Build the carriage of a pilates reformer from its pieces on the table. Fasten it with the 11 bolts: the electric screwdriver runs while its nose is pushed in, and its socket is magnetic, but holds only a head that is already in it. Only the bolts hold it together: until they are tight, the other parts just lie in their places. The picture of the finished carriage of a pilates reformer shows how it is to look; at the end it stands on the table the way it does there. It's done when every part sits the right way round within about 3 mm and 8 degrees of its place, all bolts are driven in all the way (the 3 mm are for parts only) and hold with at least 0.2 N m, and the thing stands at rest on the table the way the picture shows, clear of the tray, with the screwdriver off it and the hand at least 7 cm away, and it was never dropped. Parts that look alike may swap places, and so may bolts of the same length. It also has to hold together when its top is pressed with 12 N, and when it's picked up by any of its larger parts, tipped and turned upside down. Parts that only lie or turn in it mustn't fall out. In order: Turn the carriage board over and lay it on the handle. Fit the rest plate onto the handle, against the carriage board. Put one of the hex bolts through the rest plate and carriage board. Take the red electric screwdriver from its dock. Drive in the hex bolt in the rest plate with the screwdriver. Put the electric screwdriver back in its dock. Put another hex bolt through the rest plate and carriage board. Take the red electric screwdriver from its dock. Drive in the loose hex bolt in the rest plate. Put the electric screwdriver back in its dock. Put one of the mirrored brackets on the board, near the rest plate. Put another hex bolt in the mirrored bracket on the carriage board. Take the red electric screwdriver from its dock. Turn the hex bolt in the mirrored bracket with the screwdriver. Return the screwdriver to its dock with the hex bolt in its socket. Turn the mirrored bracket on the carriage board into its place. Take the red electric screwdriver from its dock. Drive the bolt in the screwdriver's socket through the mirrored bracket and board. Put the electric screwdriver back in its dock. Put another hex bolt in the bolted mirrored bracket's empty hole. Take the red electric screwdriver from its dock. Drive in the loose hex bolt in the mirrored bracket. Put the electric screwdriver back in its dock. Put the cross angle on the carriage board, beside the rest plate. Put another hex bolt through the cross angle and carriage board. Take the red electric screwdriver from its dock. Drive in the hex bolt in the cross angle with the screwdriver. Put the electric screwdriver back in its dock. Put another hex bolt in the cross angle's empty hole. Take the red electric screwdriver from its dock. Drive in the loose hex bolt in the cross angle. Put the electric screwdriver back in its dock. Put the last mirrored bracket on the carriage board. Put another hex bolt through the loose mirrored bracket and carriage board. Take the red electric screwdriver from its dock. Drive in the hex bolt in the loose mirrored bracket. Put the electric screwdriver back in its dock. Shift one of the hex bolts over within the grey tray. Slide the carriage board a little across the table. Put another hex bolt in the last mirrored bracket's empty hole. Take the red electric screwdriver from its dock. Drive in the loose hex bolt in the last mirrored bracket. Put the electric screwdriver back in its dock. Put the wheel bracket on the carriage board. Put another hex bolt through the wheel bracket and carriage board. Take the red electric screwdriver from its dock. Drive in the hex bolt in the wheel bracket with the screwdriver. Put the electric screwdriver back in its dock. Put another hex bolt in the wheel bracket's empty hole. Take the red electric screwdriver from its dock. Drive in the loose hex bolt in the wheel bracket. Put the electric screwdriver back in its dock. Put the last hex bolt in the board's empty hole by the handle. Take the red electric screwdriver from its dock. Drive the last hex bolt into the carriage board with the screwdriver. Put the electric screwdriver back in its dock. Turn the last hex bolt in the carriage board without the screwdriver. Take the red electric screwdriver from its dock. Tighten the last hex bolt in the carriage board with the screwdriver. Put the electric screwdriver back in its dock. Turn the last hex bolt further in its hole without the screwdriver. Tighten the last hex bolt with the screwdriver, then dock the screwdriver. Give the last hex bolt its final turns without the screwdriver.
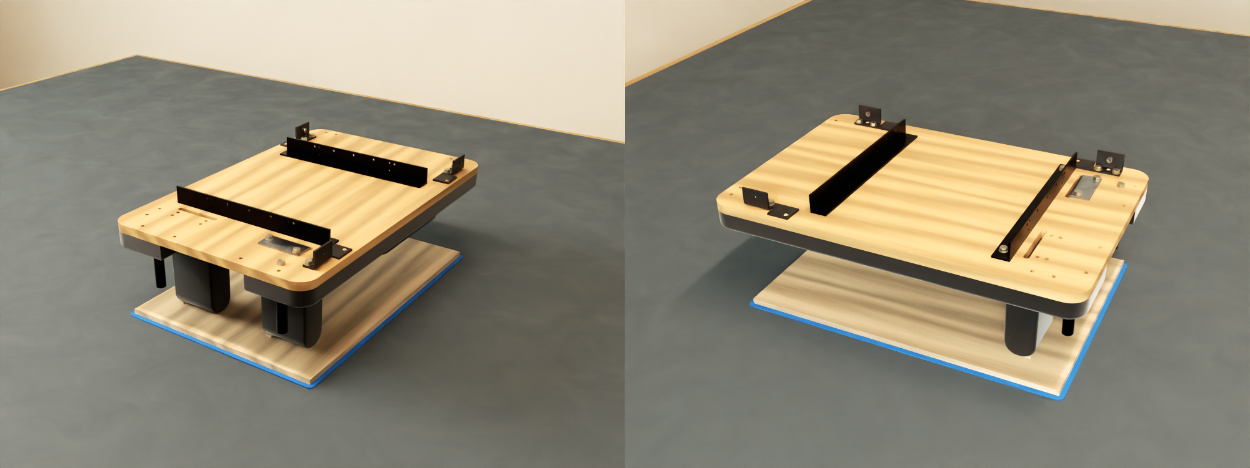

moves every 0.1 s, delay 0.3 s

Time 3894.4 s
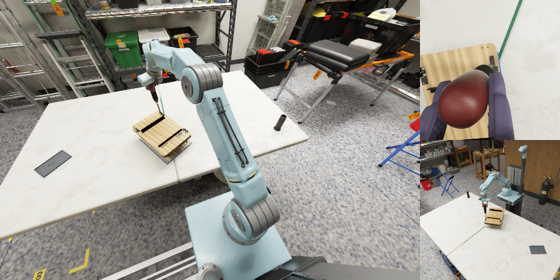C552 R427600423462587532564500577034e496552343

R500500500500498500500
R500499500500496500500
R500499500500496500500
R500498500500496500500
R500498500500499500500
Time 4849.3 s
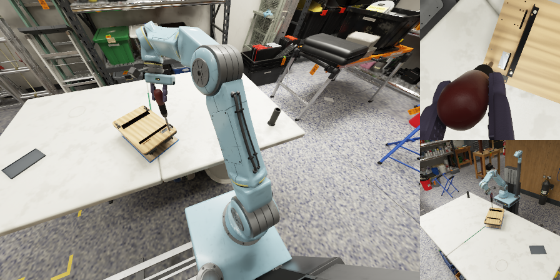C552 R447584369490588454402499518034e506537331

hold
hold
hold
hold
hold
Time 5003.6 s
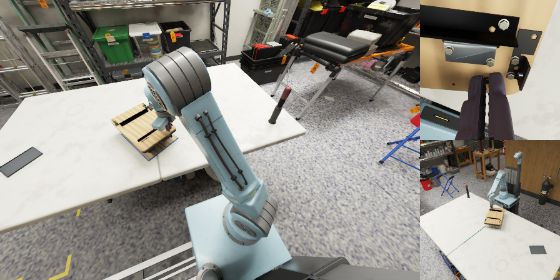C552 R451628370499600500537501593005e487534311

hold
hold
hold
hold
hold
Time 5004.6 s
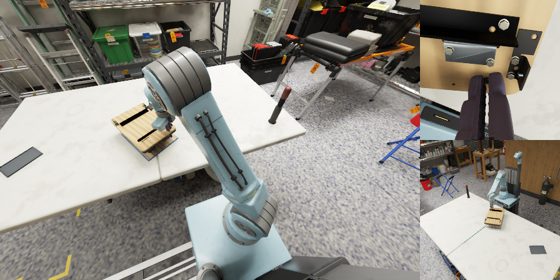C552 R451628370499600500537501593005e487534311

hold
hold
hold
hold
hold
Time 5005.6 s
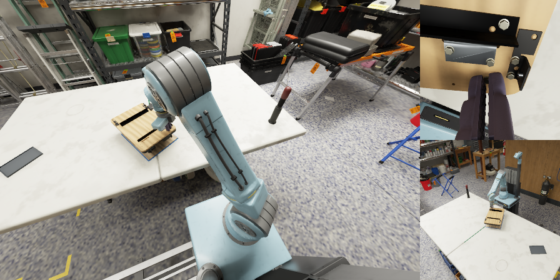C552 R451628370499600500538501592005e487534311

R500500500500496500500
hold
hold
hold
hold
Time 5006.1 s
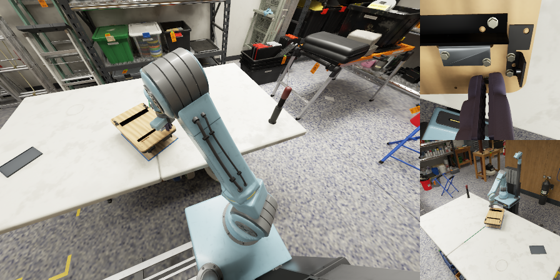C552 R451627370499600500547500588005e486534310

hold
hold
hold
hold
hold
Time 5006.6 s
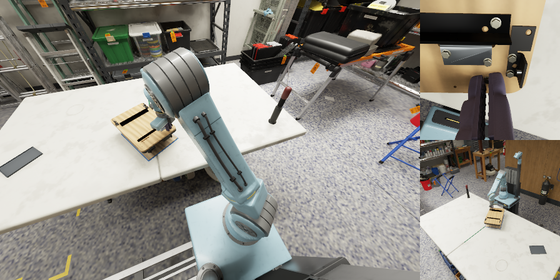C552 R451627370499600500547500588005e486534310

hold
hold
hold
hold
hold
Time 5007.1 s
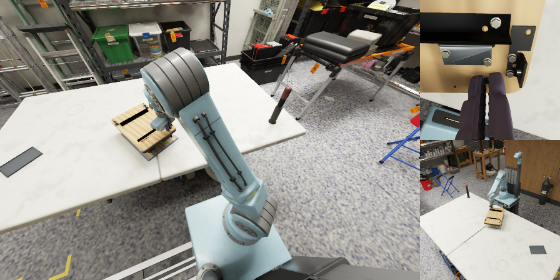C552 R451627370499600500547500588005e486534310

hold
hold
hold
hold
hold
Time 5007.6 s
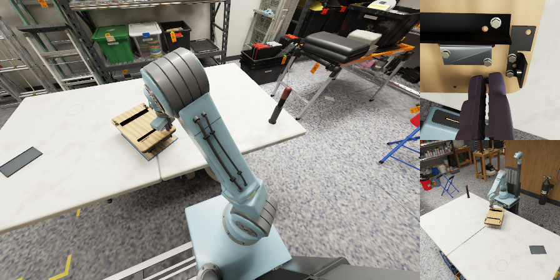C552 R451627370499600500547500588005e486534310

hold
hold
hold
hold
hold
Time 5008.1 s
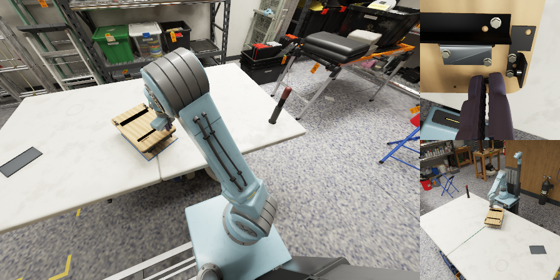C552 R451627370499600500547500588005e486534310

hold
hold
hold
hold
hold
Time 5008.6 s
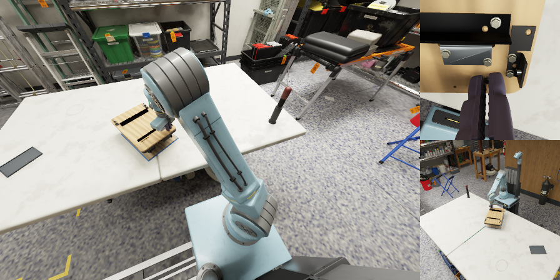C552 R451627370499600500547500588005e486534310

hold
hold
hold
hold
hold
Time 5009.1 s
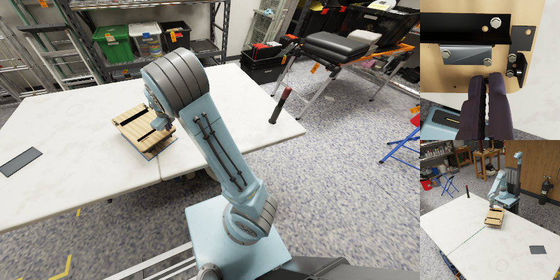C552 R451627370499600500547500588005e486534310

hold
hold
hold
R500501500500502500500
R500500501500505500500
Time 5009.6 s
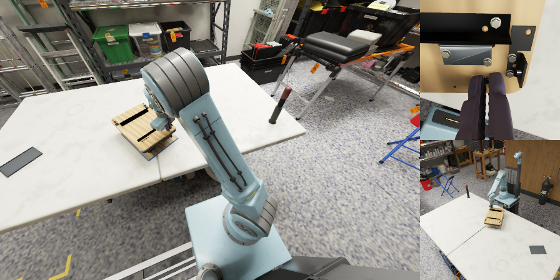C552 R451627370499600500547500588005e486534310

R500499501500507499500
R500500501500508499500
R500500501500509500500
R500500501500509500500
R500501501500509500500
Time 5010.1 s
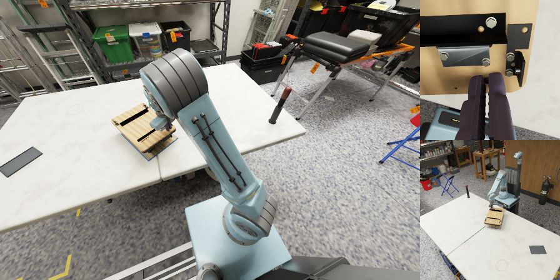C552 R451627370499600500553500585005e486534310

R500501501500509500500
R500500501500509500500
R500501500500509500500
R500501500500509500500
R500501500500509500500
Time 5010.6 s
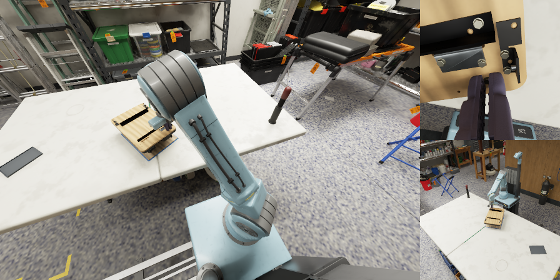C552 R451627370499600500566501575005e484534309

R500501500500508500500
hold
hold
hold
hold
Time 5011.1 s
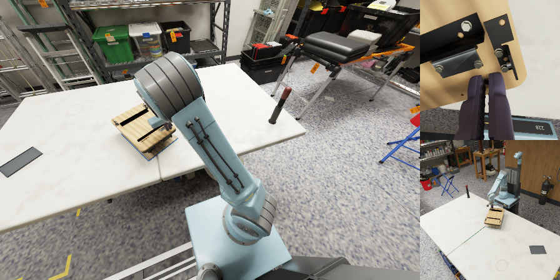C552 R451627370499600500577501564005e483535308

hold
hold
hold
hold
hold
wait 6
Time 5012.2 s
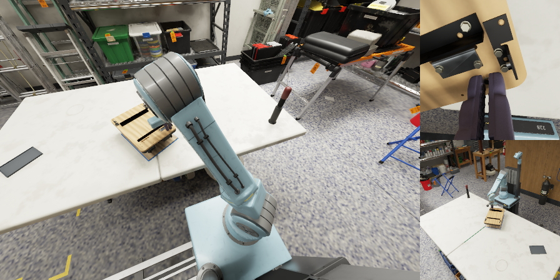C552 R451627370499600500577501564005e483535308

hold
hold
hold
hold
hold
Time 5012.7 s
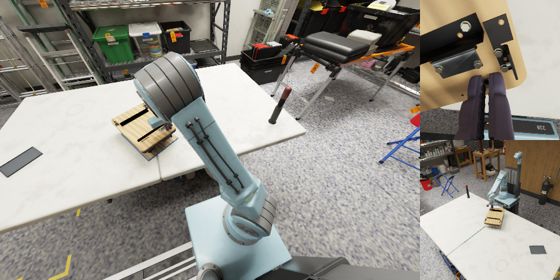C552 R451627370499600500577501564005e483535308

hold
hold
hold
hold
hold
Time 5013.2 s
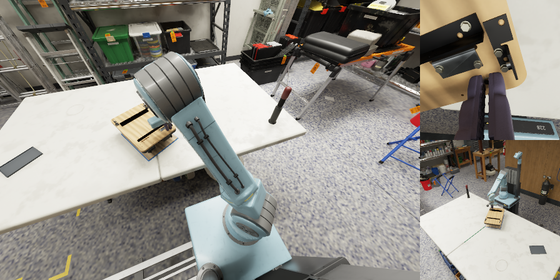C552 R451627370499600500577501564005e483535308

hold
hold
hold
hold
hold
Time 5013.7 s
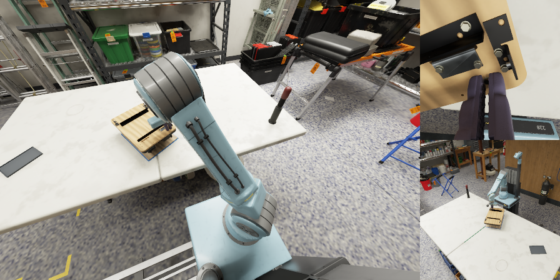C552 R451627370499600500577501564005e483535308

hold
hold
hold
hold
hold
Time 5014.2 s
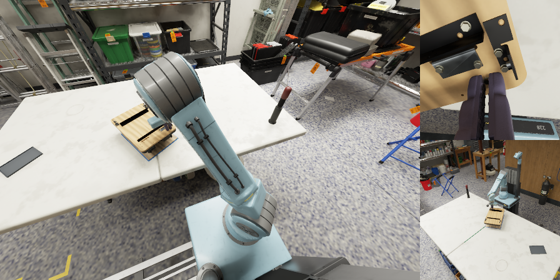C552 R451627370499600500577501564005e483535308

hold
hold
R500500500500500500514
R500499500500500500504
R500497500
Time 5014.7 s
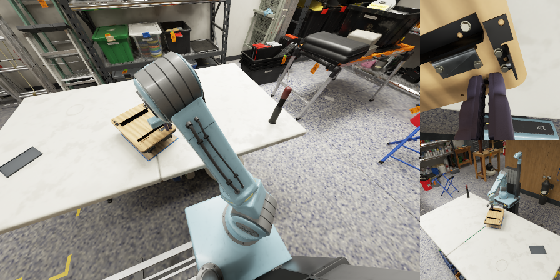C552 R451627370499600500577501564005e483535308

R500497500
R501498500
R501498500
R501497501
R500495500
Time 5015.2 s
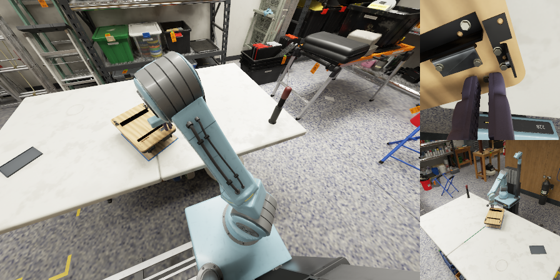C552 R451627370499600500577501564010e484534308

R500492500
R500490500
R500490500
R500494500500495500500
R500498501500487500500
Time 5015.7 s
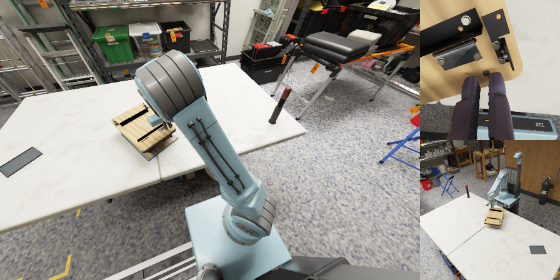C552 R452624370499600500577501564010e485533307

R499500502500478500500
R499500501500471500500
R499500501500463500500
R499500501500457500500
R499500501500455500500
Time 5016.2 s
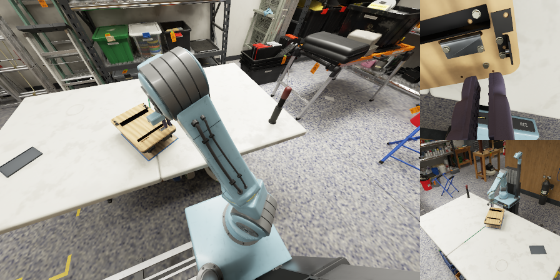C552 R451621370499600500563501577010e487532307

R499500500500454500500
R498500499500455500500
R498501499500455500500
R499500499500454500500
R499500499500455500500
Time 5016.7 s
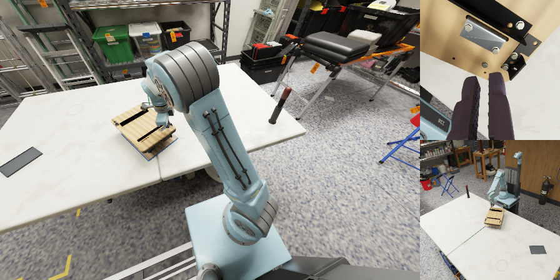C552 R451621371499600500489500599010e492532312

R499500499500461500500
R499500499500467500500
R500499499500475500500
R500499499500484500500
R500500500500493500500
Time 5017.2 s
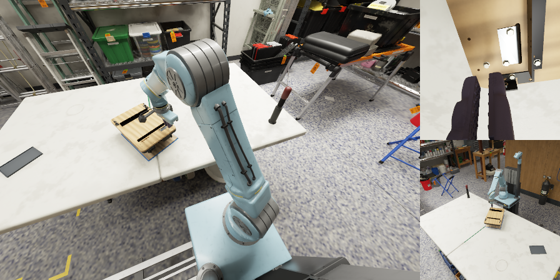C552 R450622370500600500419500559010e496531315

R499500500500498500500
hold
hold
hold
hold
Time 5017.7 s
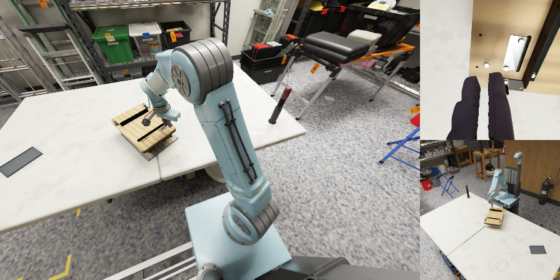C552 R450621370500600500406500535010e498531316

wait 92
R500495500
R500489500500499500536
R509484503500497499500
R521484506500493498500
R534486508499489497500
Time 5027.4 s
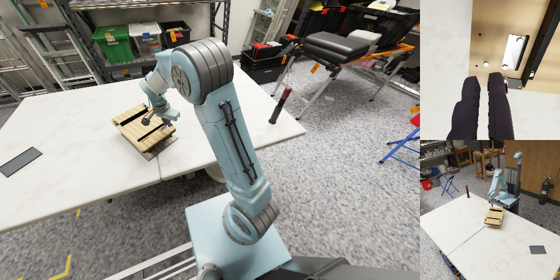C552 R450620369500600500406500535010e498531316

R544488509499486496500
R549489511498484495500
R550489512498483495500
R550490512498483496500
R552491510497484495500
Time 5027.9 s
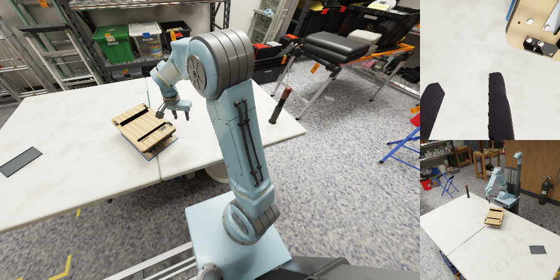C552 R467612373505600499401505516046e506527314

R552491510497484495500
R550490510497483496500
R550489510497483496500
R549489509497484495500
R551488510496484495500
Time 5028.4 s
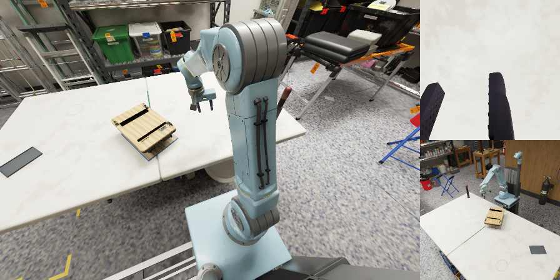C552 R495607379514599497402513484046e517523313

R552487512496483496500
R552488511495483496500
R550490509495484495500
R549490508495484496500
R549490509495484496500
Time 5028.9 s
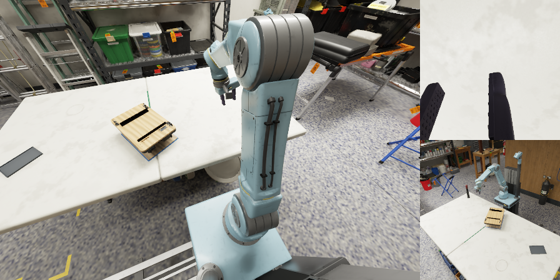C552 R523600385522597496414518453046e526522312

R549489510494484496500
R548489512494484496500
R552490512494484496500
R553491511494484496500
R552491511493484496500
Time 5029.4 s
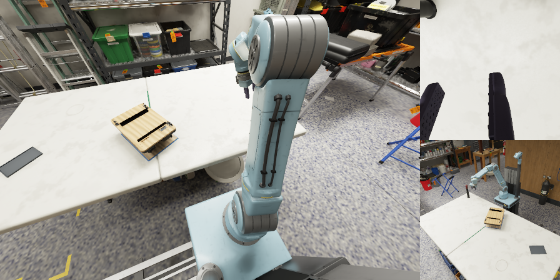C552 R550594390531595494434517427046e533522314

R549490511493484496500
R549488511493485496500
R548486511493485497500
R544488511493486497500
R539493510494488497500
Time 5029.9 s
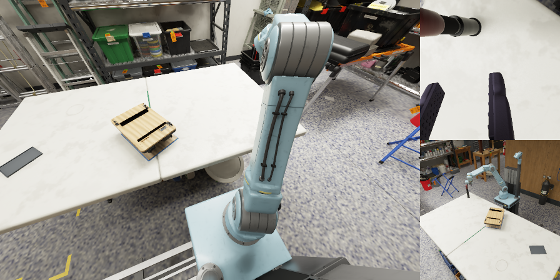C552 R579589396540591493460510409046e540525321

R527502507496492498500
R516509504497495498500
R507511502
R503509500500499500500
R501506499
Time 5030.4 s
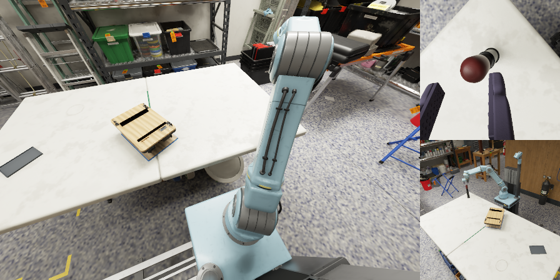C552 R599586400545589492480501402046e548530328

R499503500
R499502500
R500501500
hold
hold
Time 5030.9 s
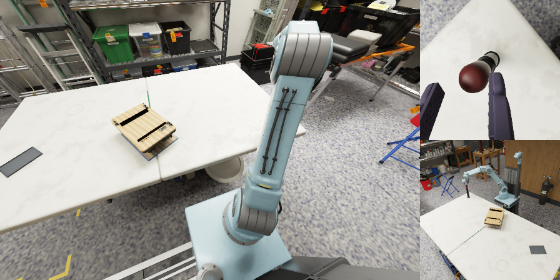C552 R600589401546588492482501402046e549531329

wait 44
R500501500
R501506500499500500500
R502511499497500501500
R502513499497500501500e506504505
R502513499498500501500
R502512500
R500511501499500500500
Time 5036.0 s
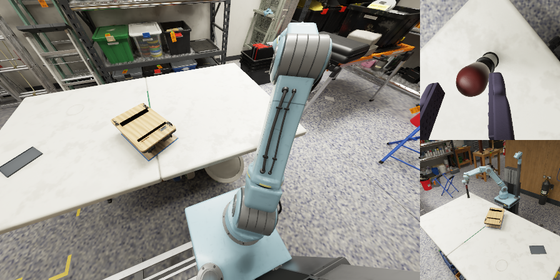C552 R600592400545589490482499402046e550532330

R500509500
R501509499
R500509499
R499509500
R500509501
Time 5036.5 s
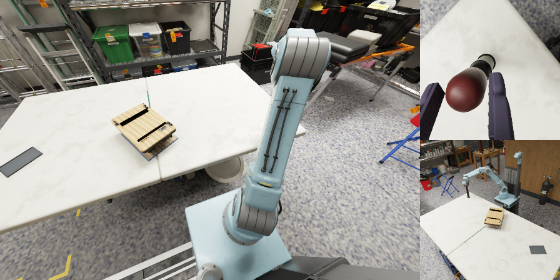C552 R601598400545589488482496402046e552534332

R500508501
R501504501
R501501502
R501500503
R500501503
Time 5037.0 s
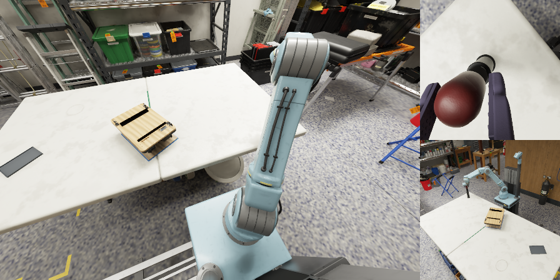C552 R601603400545589488482496402046e552535333

hold
hold
R500499500500500500479
hold
hold
hold
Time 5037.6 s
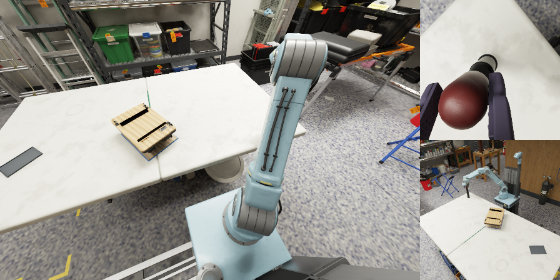C552 R601604401545589488482496402046e552535334

hold
hold
hold
hold
hold
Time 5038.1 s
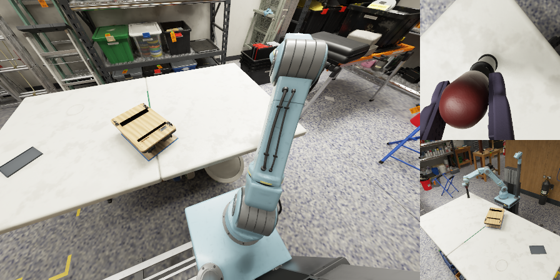C552 R601603402545589488482496402036e552535334

R500497500
R500494500
R500492499
R500493499
R499495500
R499498500
R500500499
